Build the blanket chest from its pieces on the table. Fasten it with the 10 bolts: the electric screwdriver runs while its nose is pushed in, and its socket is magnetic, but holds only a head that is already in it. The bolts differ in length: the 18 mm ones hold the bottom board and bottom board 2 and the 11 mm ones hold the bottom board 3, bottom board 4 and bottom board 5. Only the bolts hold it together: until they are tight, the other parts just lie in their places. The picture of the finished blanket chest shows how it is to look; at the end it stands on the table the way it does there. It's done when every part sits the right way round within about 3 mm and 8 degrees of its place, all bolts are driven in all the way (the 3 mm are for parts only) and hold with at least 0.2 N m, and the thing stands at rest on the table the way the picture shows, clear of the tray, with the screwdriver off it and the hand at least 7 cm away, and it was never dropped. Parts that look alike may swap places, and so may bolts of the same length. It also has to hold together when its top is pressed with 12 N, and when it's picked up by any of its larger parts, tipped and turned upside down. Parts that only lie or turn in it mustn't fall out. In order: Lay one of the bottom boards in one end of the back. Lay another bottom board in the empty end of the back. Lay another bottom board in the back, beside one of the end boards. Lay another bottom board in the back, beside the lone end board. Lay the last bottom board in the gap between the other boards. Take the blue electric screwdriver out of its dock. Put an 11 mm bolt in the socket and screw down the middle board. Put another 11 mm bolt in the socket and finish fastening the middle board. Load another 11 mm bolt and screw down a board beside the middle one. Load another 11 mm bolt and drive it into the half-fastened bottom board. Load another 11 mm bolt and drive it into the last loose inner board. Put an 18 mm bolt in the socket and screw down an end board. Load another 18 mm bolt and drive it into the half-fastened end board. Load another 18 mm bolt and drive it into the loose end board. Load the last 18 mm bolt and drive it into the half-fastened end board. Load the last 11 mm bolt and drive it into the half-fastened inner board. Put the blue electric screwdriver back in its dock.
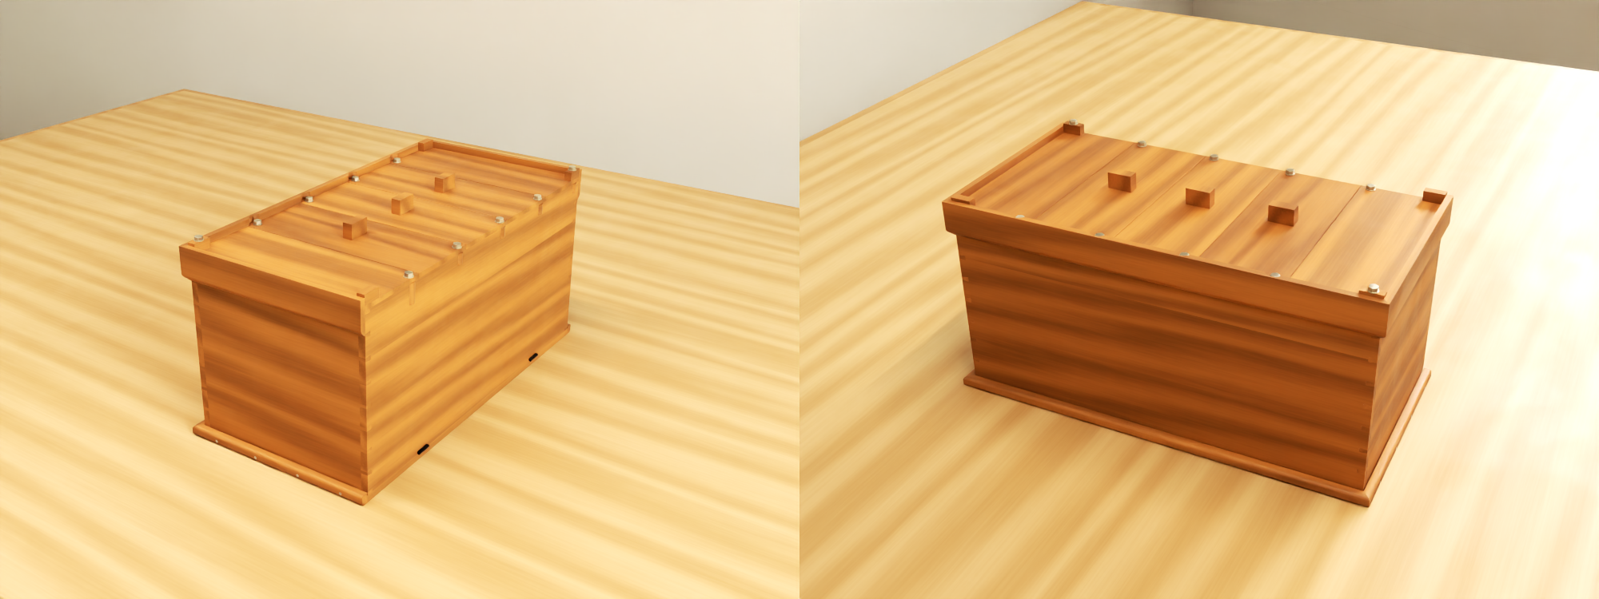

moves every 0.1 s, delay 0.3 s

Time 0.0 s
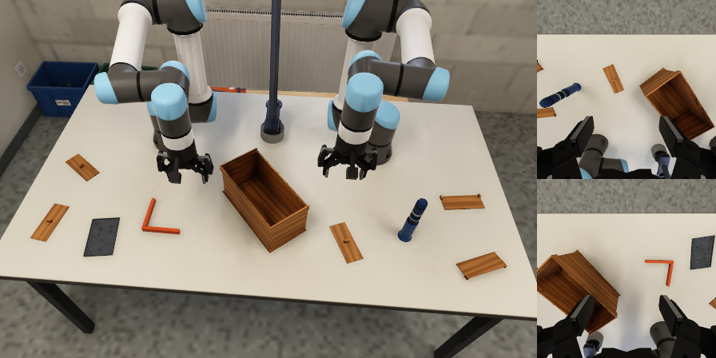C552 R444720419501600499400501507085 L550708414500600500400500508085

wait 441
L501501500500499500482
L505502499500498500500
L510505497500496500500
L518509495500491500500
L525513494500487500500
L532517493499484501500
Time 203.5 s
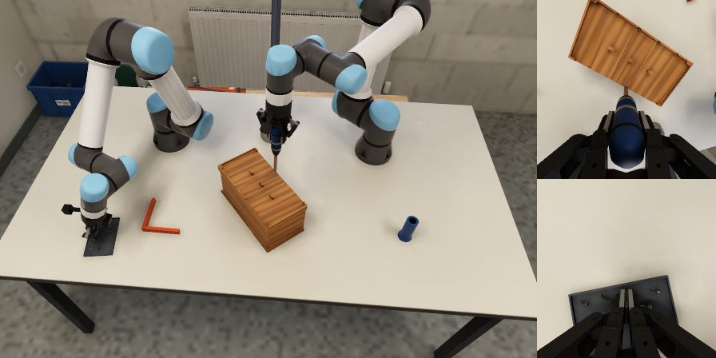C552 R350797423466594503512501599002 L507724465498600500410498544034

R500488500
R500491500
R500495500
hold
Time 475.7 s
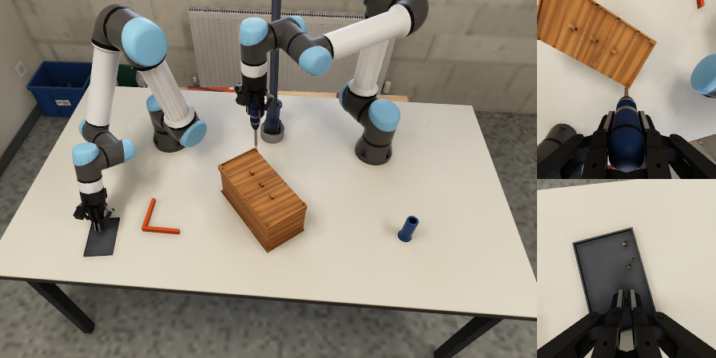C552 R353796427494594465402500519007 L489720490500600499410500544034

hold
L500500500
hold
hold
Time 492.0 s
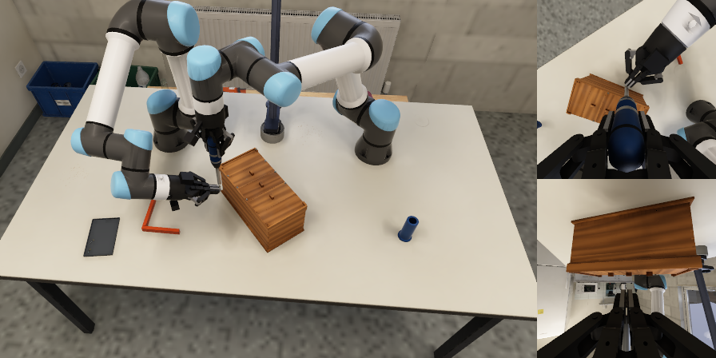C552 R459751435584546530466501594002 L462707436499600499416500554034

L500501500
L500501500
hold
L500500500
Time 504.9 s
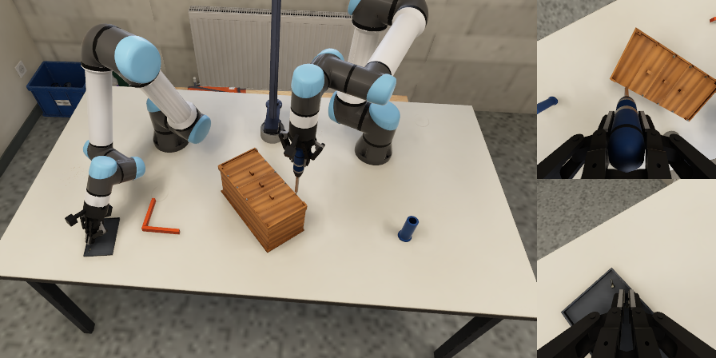C552 R349797415468585459422501563006 L523722440500600499411500545034

L501500501
hold
L500499501
hold
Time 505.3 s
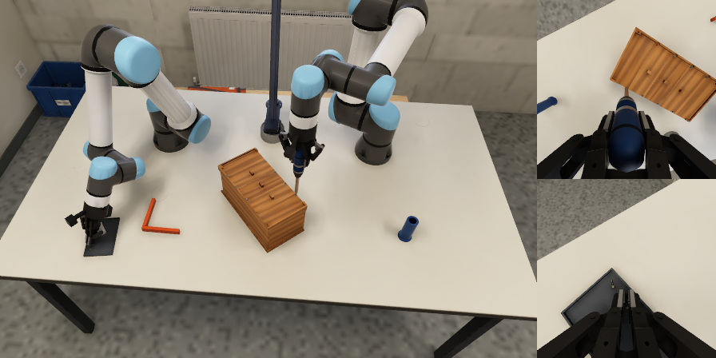C552 R349797415468585459422501563006 L523722441500600499411500545034

L499499500
L500499499
hold
L500499499500500501500
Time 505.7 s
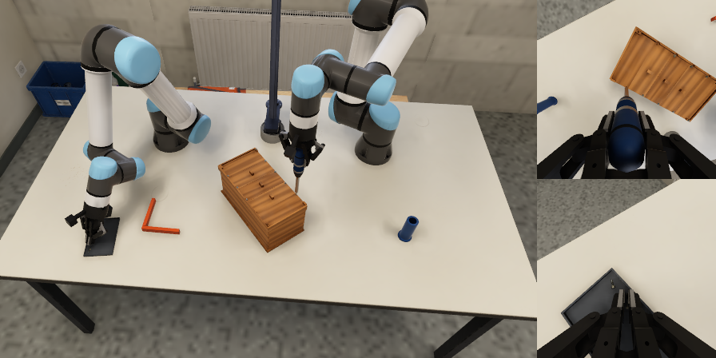C552 R349797415468585459422501563006 L523722441500600499411500545034

L500499500
hold
hold
hold
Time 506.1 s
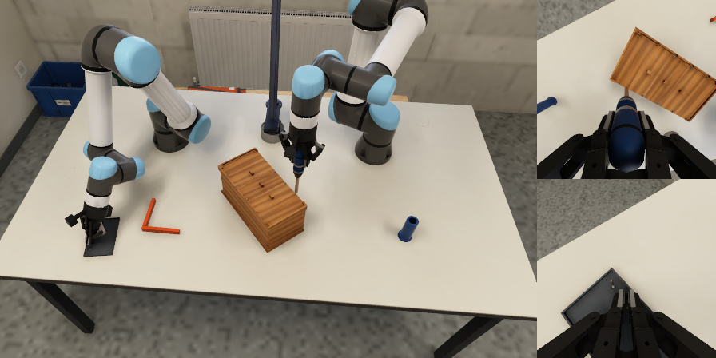C552 R349797415468585459422501563006 L523722440499600499411500545034

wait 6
R500501500
R500501501 L499500500
L499501500
R499501501500499500494 L499502500
L500501499
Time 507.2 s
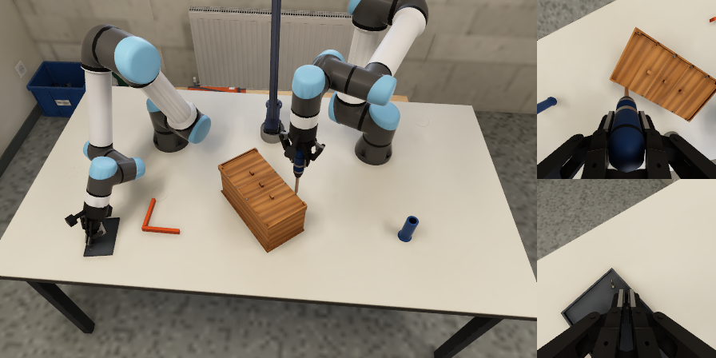C552 R349797415468585459422501563006 L523722440499600499411500545034

hold
L500500500
R500500500
R500496500 L500499500
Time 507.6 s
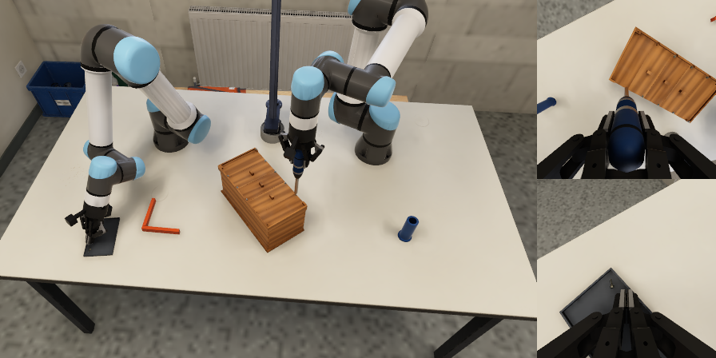C552 R349797415468585458422501562002 L523723440499600499411500545034

R500491500
R500488500
R500489500
R500493500
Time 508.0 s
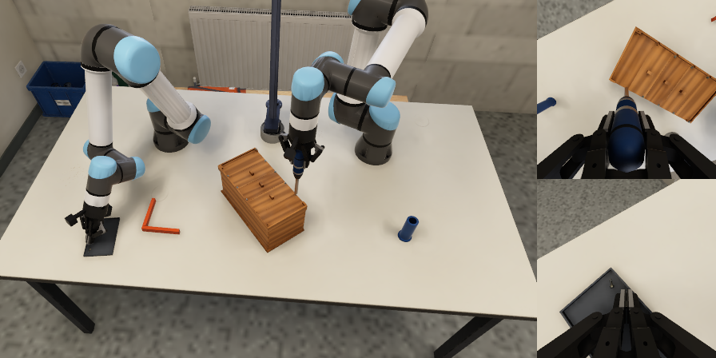C552 R349796415468585459422501562002 L523723440499600499411500545034

hold
hold
hold
hold
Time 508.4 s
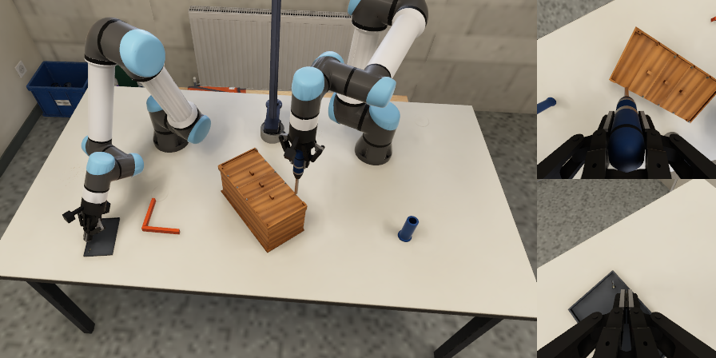C552 R349792415468585459422501562002 L523723440499600499411500545034

hold
hold
hold
hold
L501499500
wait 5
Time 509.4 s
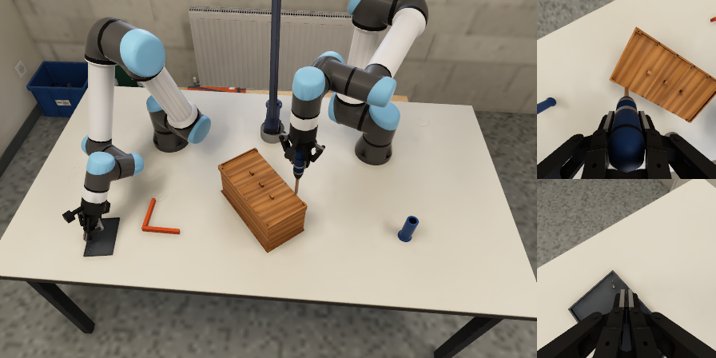C552 R349792415468585459422501562002 L523723440499600499411500545034

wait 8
R502499501 L500501500
R504499501501501499500 L500502500
R507498502502501499500 L500503500
R510497503503501498500 L500503500
R515495504504502497500 L500503500
R519494505504502496500 L499503500
R523493506505503495500 L500505500
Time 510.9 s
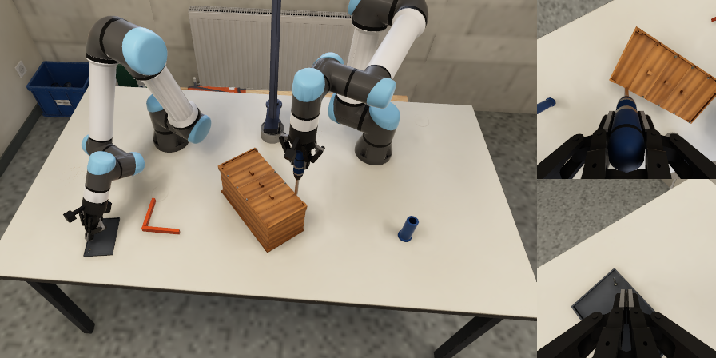C552 R351791416469586460422501563002 L523725440499600499411500545034

R526492507506503494500 L500505500
R530491508508503494500 L500505500
R533491509508503493500
R534490510508504492500
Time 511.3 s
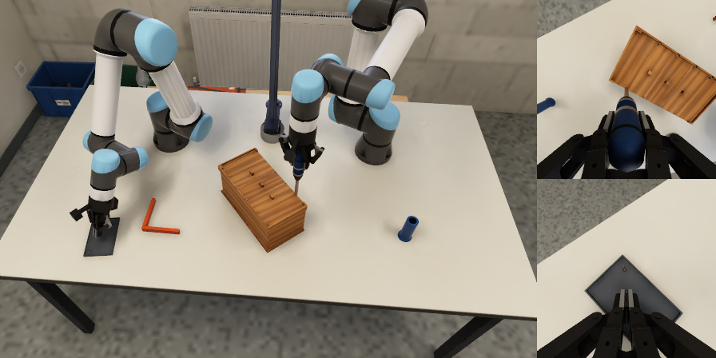C552 R360789418473591467425501566002 L523726440499600499411500545034

R535489510508504491500 L500503501
R536489509509504491500
R537489509509504491500
R537489510508504491500
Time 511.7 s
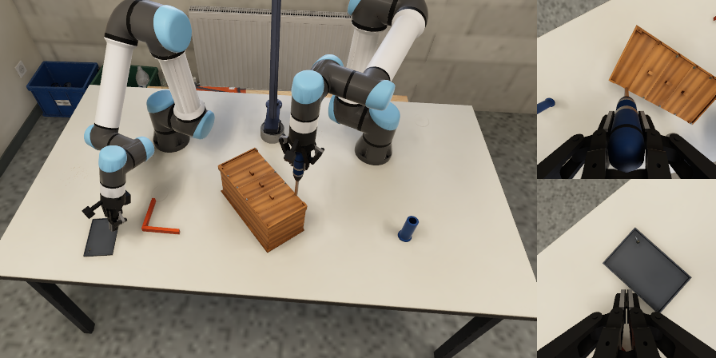C552 R374785422481596479429501570002 L523726440499600499411500545034

R538489510508504490500
R538489509508504490500 L500504500
R537488509507504490500
R536489510507504490500 L500504500
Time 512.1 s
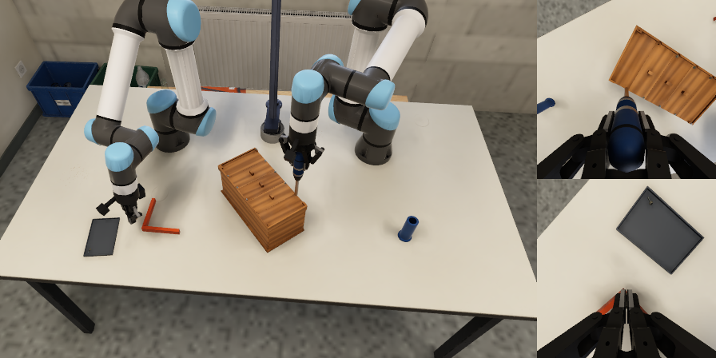C552 R390780427492599492433501574002 L523726440499600498411500545034

R535489510507504490500 L500504500
R537489509508504490500
R539489508507504490500 L500504500
R539491509507504490500
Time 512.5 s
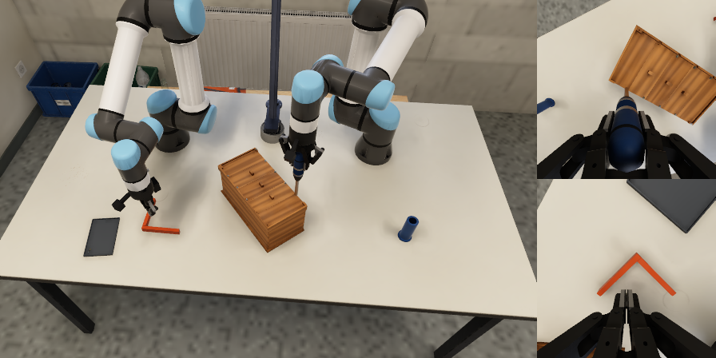C552 R407775432506600503438502579002 L523726440499600499411500545034

R538492510507504489500
R538492510507504489500
R536491509506504489500
R536490508506505489500
